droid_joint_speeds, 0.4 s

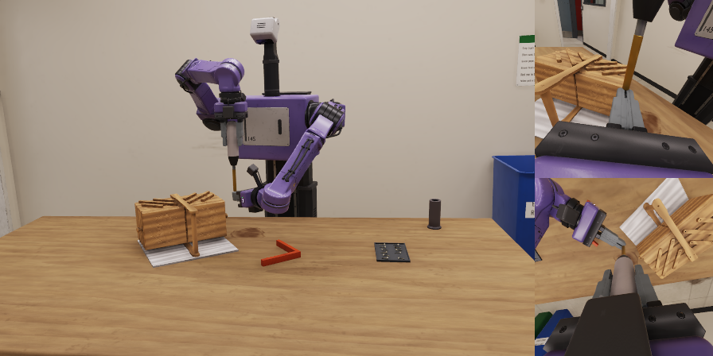R joints 129 -2 64 65 -10 -105 74, 509 54 1109, 0 -1 -100, 26 -97 1, 36. L joints 99 16 30 58 71 -113 87, 514 63 937, -49 -86 -15, -87 50 0, 2. Torso joints 730. Base. Camera 1859 765 1324, -89 -39 -21, -40 92 -4

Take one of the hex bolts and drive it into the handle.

[0.00, 0.00, 0.00, 0.00, 0.00, 0.00, 0.00, 0.99, 0.00, 0.00, 0.00, 0.00, 0.00, 0.01, 0.00, 0.85, 0.000, 0.000, 0.000, 0.000]
